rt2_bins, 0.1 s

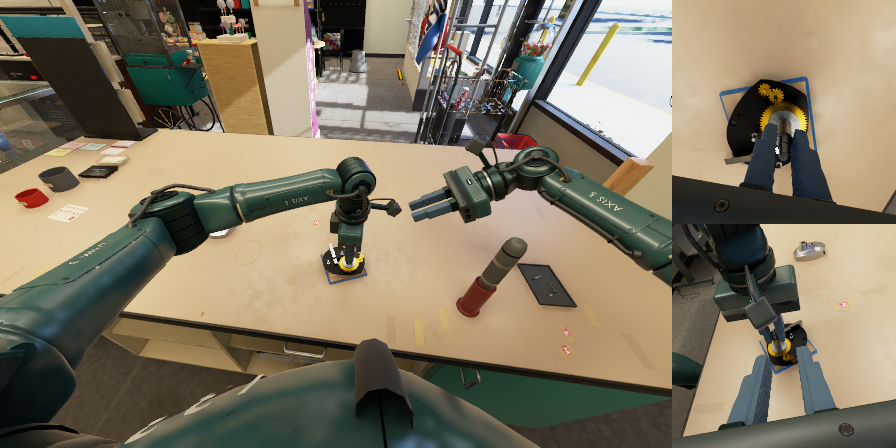R 514 -106 180, -8 86 -50, 100 9 0, 24. L 475 28 63, 0 0 -100, -100 -1 0, 14. Base. Camera 111 11 506, 72 10 -69, 14 -99 0

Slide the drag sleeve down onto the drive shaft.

0 128 128 128 128 128 128 198 128 128 128 128 128 128 187 128 128 128
